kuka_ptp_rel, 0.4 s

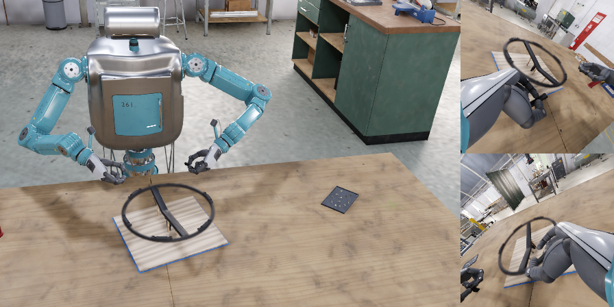R joints 35 35 -28 112 62 -48 69, 536 -74 160, -3 93 -38, 98 -4 -18, 12, tips 17 27 107, 17 66 108, 6 43 74. L joints 36 64 -43 115 100 -33 44, 458 152 120, -21 -89 -40, -96 11 27, 0, tips 18 -36 106, 18 -58 107, 7 -45 63. Torso joints 235. Base. Camera 1930 -95 1093, -82 23 -52, 24 97 5

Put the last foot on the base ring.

R: PTP_REL {A1 -5.44, A2 -5.19, A3 1.94, A4 -1.88, A5 2.72, A6 5.61, A7 5.34}
L: PTP_REL {A1 4.66, A2 -9.03, A3 -3.42, A4 1.08, A5 -19.25, A6 3.08, A7 32.62}
L: GRIP(0.1)
